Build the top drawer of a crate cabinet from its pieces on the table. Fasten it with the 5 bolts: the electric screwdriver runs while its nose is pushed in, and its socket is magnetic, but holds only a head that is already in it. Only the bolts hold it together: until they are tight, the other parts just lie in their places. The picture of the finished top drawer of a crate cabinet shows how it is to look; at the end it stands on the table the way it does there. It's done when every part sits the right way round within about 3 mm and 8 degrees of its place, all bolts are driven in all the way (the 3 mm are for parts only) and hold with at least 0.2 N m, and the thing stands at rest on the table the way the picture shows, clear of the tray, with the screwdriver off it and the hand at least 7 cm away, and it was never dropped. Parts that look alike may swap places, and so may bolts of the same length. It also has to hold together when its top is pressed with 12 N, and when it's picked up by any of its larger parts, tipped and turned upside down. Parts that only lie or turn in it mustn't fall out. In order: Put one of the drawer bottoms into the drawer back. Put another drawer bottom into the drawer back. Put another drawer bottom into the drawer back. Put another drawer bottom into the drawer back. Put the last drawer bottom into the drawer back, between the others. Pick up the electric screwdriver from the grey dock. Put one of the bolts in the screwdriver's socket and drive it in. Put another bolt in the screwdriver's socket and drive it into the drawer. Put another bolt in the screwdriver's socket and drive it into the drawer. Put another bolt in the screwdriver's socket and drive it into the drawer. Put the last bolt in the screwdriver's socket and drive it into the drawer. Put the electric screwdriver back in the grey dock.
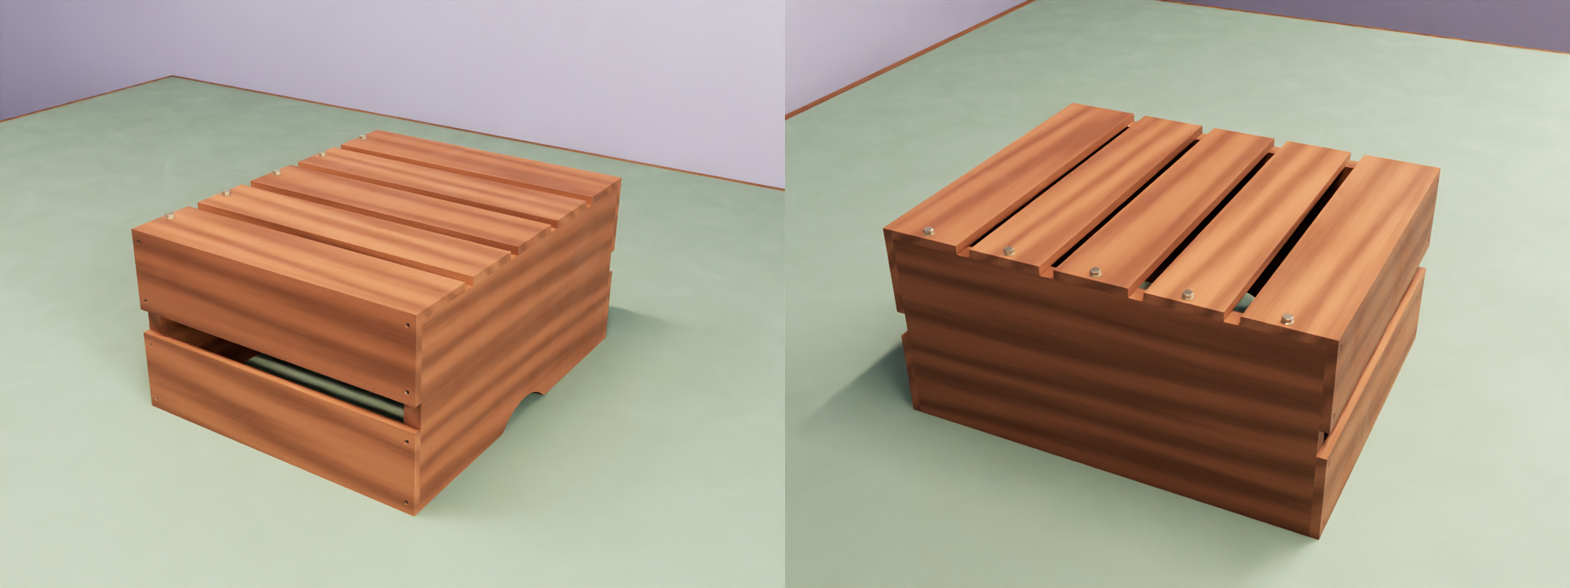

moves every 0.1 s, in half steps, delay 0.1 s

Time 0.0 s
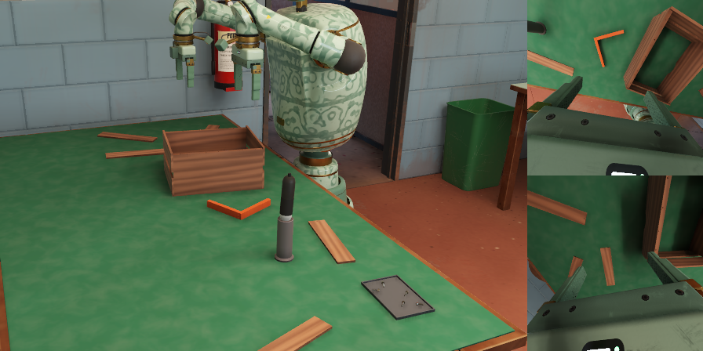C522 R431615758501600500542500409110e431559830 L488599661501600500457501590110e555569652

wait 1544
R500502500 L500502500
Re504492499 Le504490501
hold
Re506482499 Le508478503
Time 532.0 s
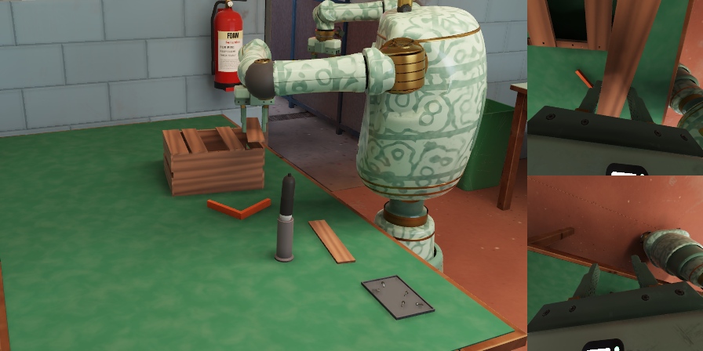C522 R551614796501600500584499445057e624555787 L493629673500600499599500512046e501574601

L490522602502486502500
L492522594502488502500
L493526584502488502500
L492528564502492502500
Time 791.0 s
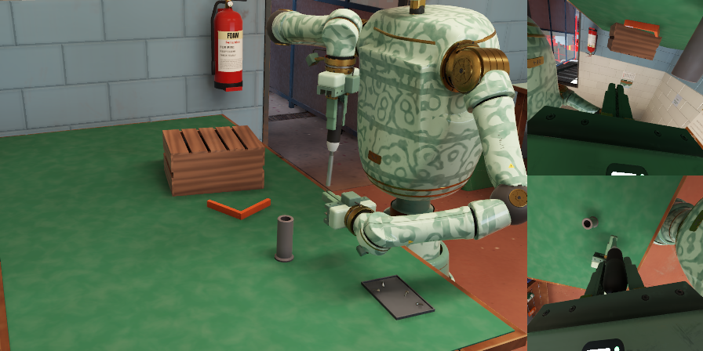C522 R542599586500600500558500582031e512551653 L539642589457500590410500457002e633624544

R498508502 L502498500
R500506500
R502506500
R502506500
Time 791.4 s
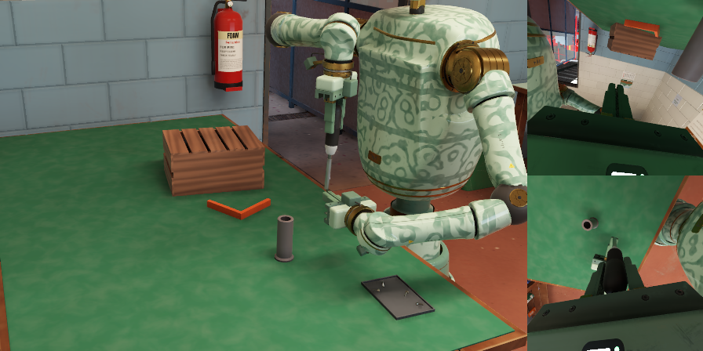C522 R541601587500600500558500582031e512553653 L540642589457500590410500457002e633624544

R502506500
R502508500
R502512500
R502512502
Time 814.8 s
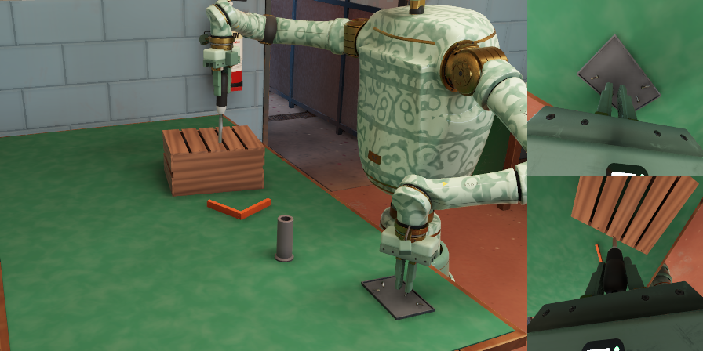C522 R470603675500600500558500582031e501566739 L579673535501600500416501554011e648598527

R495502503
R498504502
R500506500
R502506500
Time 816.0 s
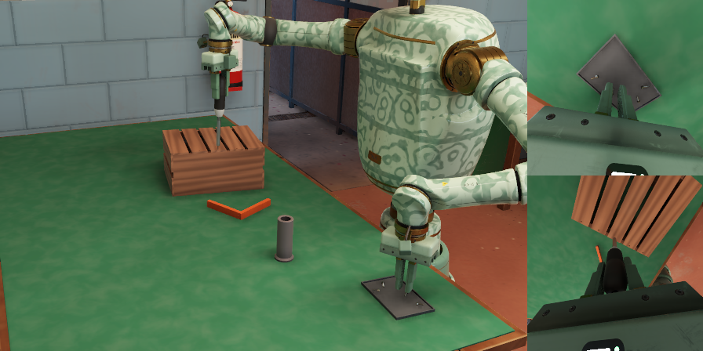C522 R469606676500600500558500582031e501567739 L579673535501600500416501554011e648598527

hold
hold
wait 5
R502498500
R504498503
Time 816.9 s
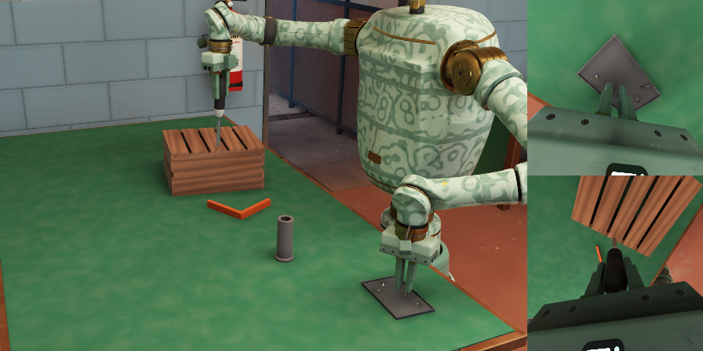C522 R469606676500600500558500582031e501567739 L579673535501600500416501554011e648598527

hold
R499500504
R498500502
R496500499
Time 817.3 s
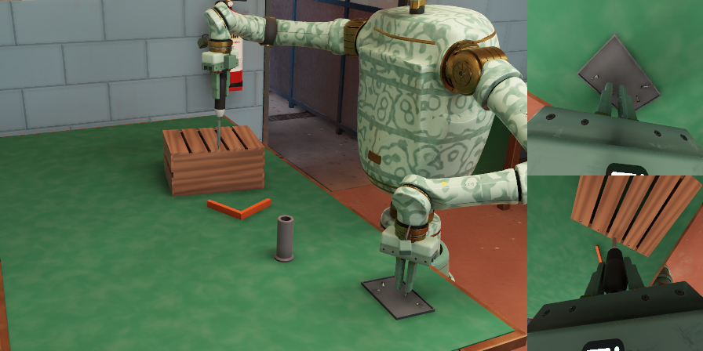C522 R469606676500600500558500582031e502567740 L579673535501600500416501554011e648598527

R498500498
R498500498
R501500496
R503500496
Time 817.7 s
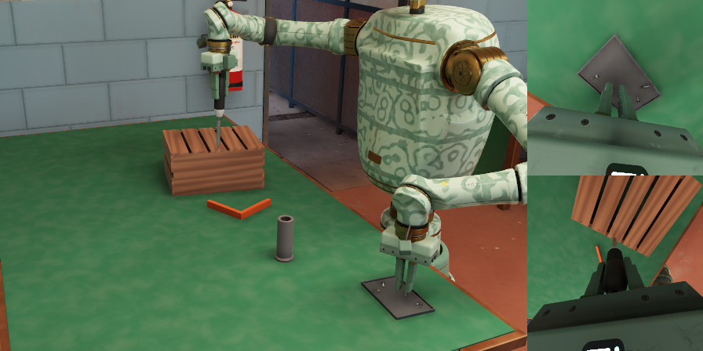C522 R468606676501600500558500582031e501567739 L579673535501600500416501554011e648598527

R504498499
R506498501
R503500505
R501498504
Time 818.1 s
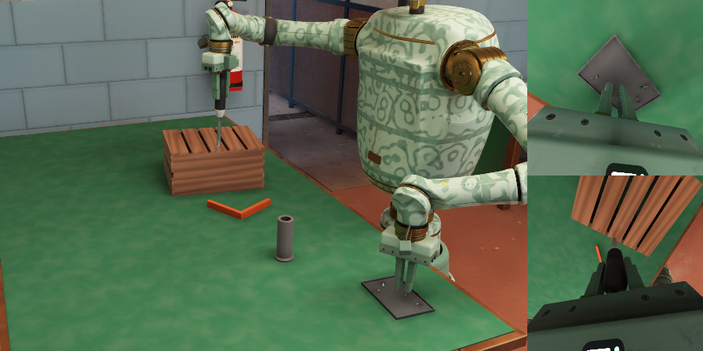C522 R469606676500600500558500582031e501567739 L579673535501600500416501554011e648598527

R500498502
R498498500
hold
hold
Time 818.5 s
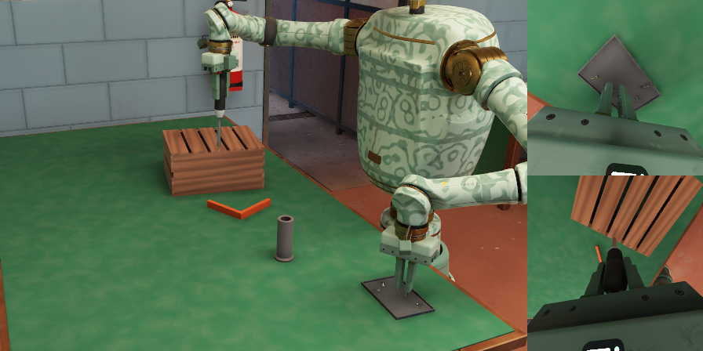C522 R469606676500600500558500582031e501567739 L579673535501600500416501554011e648598527

hold
hold
Re502486502
hold
hold
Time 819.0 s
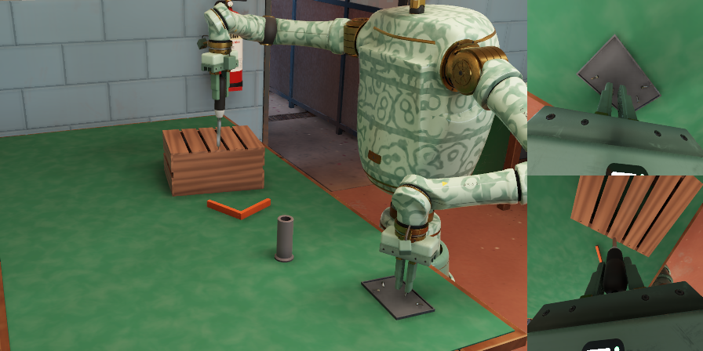C522 R469606676500600500558500582031e502566739 L579673535501600500416501554011e648597527

hold
hold
R500504500
R502508500
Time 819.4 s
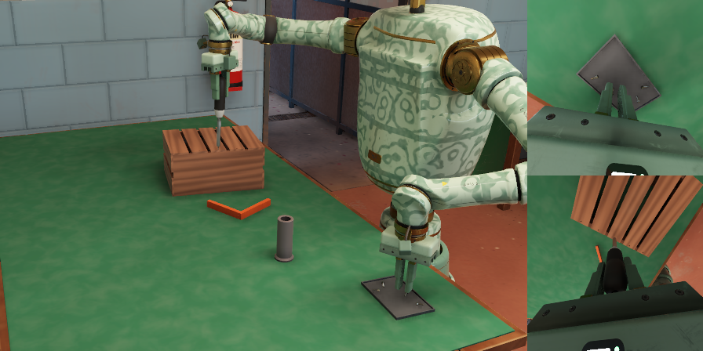C522 R469606676500600500558500582031e502566740 L579673535501600500416501554011e648597528

R502512500
R500512502
R500512502
R500512502
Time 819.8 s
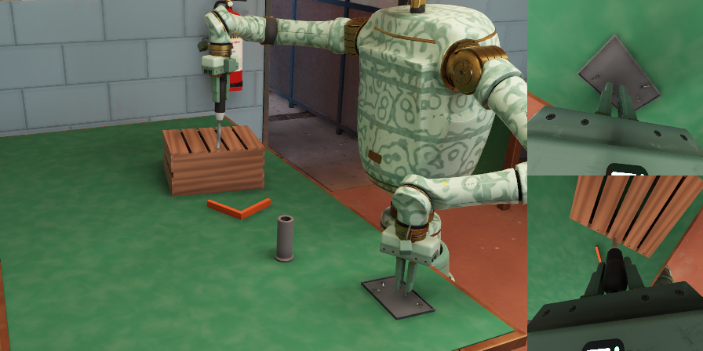C522 R469608676500600500558500582031e502567740 L579673535501600500416501554011e648597528

hold
hold
R500510500
hold
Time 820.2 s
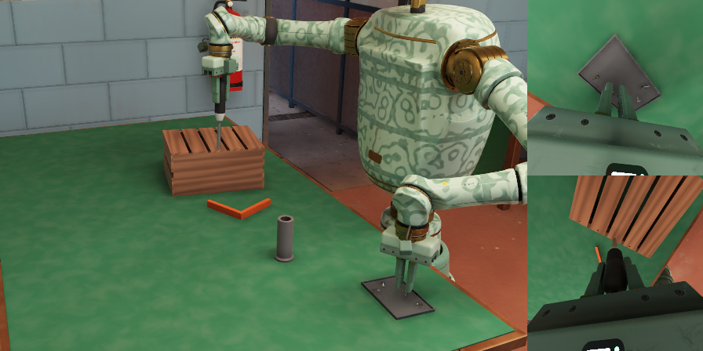C522 R469609676500600500558500582031e502567740 L579673535501600500416501554011e648597528

hold
R500512502
hold
hold
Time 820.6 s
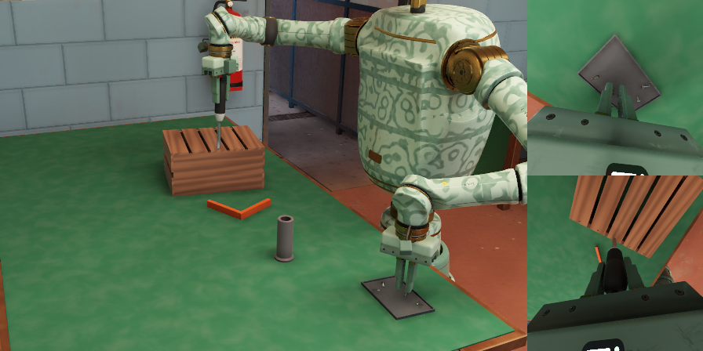C522 R469609676500600500558500582031e502567740 L579673535501600500416501554011e648598528

hold
hold
hold
hold
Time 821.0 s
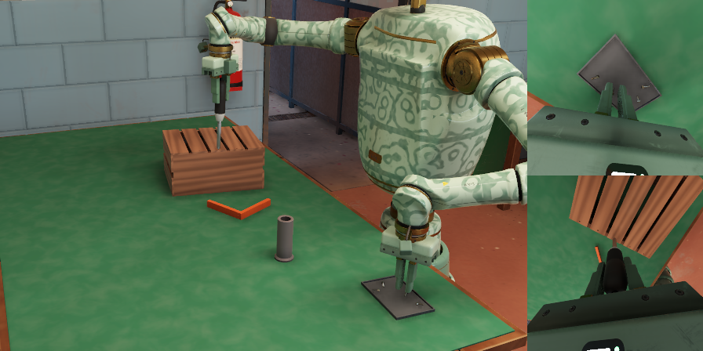C522 R469609676500600500557500582031e502567740 L579673535501600500416501554011e648598528

hold
hold
R500512500
hold
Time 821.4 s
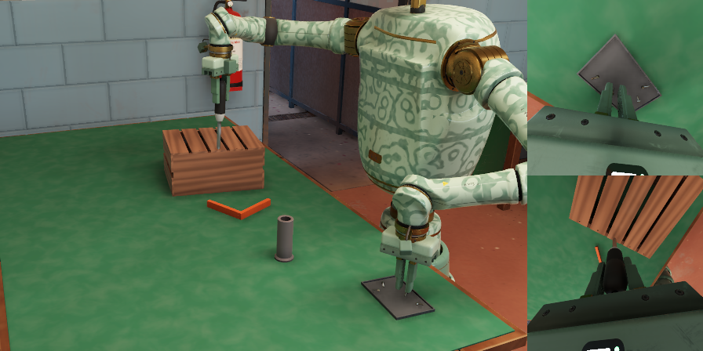C522 R469609676500600500558500582031e502567740 L579673535501600500416501554011e648597528

hold
hold
R500512502
hold
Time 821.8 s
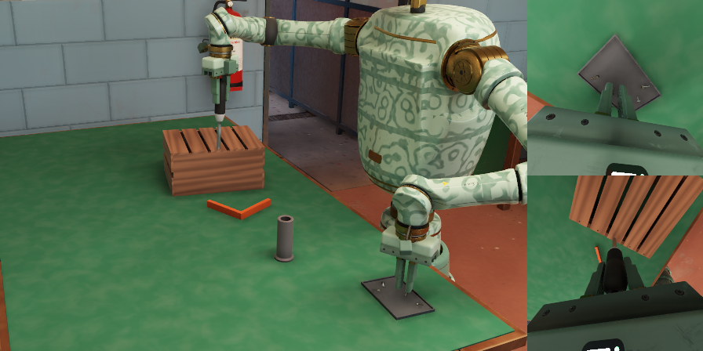C522 R469609676500600500558500582031e502567740 L579673535501600500416501554011e648597528

hold
hold
hold
hold
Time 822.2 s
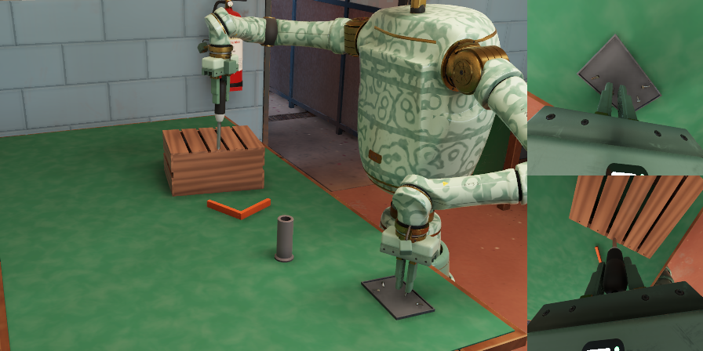C522 R469609676500600500558500582031e502567740 L579673535501600500416501554011e648597528

hold
R500512502
hold
hold
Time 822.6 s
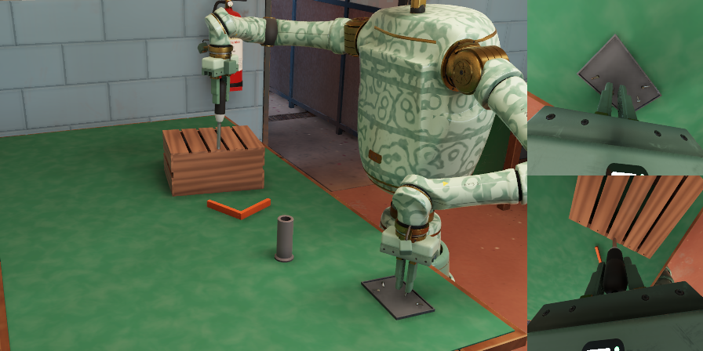C522 R469609676500600500557500582031e502567740 L579673535501600500416501554011e648597528

hold
hold
R500512500
hold
